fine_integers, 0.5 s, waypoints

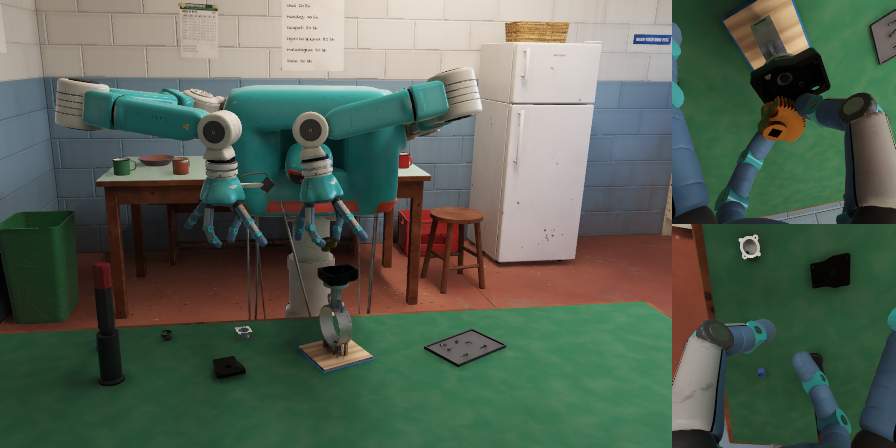R 385 -186 241, -1 0 -100, 80 -59 -1, 22, tips 0 -18 123, 96 0 109, 0 17 123, -96 0 109. L 400 18 245, 10 16 -98, -71 71 5, 26, tips 0 20 123, 82 0 118, 0 -20 123, -89 0 115. Base. Camera 1522 -62 587, -96 8 -27, 8 100 1
38468,-18587,24115,-28022,-14157,166,2175,0,-1769,12328,9600,0,10881,0,1746,12304,-9602,0,10869,40001,1782,24465,-11363,27583,1717,2621,0,1973,12272,8219,0,11803,0,-1988,12252,-8874,0,11488,0,0,0

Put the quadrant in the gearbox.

38467,-18581,24115,-28024,-14155,168,2171,0,-1776,12328,9620,0,10864,0,1676,12324,-9615,0,10865,40644,3413,22215,-6131,28623,645,1158,0,1553,12092,8313,0,11816,0,-1406,12074,-8895,0,11417,9,0,0
